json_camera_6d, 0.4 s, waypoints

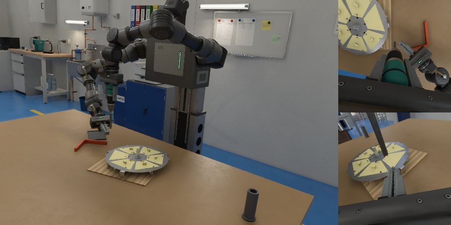R -322 102 1401, 46 53 -71, -86 8 -50, 2. L -282 -74 1327, -8 96 26, -84 -21 51, 36. Base. Camera 1353, 7 -96 -26
{"right": {"position": [-0.322, 0.102, 1.401], "rotation": [0.210, -0.844, -0.494, -0.861, 0.079, -0.502], "gripper": 0.002}, "left": {"position": [-0.282, -0.074, 1.327], "rotation": [-0.544, 0.179, -0.820, -0.835, -0.207, 0.510], "gripper": 0.036}, "base": [0.000, 0.000, 0.000]}

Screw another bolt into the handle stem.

{"right": {"position": [-0.303, 0.112, 1.383], "rotation": [0.199, -0.869, -0.453, -0.847, 0.080, -0.526], "gripper": 0.000}, "left": {"position": [-0.281, -0.074, 1.326], "rotation": [-0.543, 0.179, -0.821, -0.836, -0.208, 0.508], "gripper": 0.000}, "base": [0.000, 0.000, 0.000]}
